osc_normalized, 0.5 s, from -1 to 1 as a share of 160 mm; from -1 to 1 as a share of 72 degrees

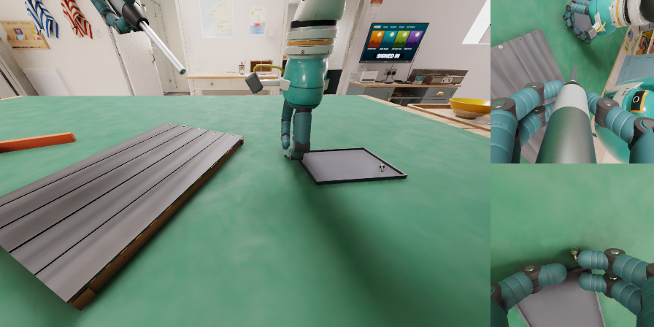R 447 -90 14, 5 -3 -100, 99 -12 5, 10, tips 0 -14 129, 12 13 131, -12 13 131. L 500 163 219, -36 -63 -68, -60 -40 69, 18, tips 0 20 145, 12 -16 146, -12 -15 145. Base. Camera 183 -1 159, 84 -1 -54, -1 -100 0

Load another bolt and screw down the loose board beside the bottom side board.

[0.008, 0.039, -0.004, 0.003, 0.057, 0.396, 0.84, 0.000, 0.000, 0.000, 0.000, 0.000, 0.000, 0.000, 0.000, 0.000, 0.000, 0.000, 0.000, 0.000, 0.000, 0.000, 0.95, 0.000, 0.000, 0.000, 0.000, 0.000, 0.000, 0.000, 0.000, 0.000, 0.000, 0.000, 0.000]
